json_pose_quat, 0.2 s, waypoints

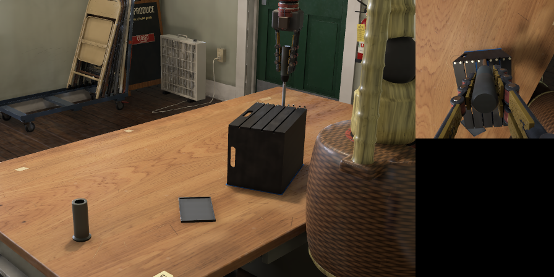R 549 -257 339, 0 -1 -100, -94 -34 0, 30. Base. Camera -644 1264 778, 67 -66 -34, -70 -72 1
{"arm": {"position": [0.549, -0.257, 0.339], "rotation": [0.003, 0.820, -0.572, 0.001], "gripper": 0.030}, "base": [0.000, 0.000, 0.000]}

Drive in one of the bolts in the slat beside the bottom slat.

{"arm": {"position": [0.549, -0.257, 0.342], "rotation": [0.002, 0.820, -0.572, -0.001], "gripper": 0.015}}
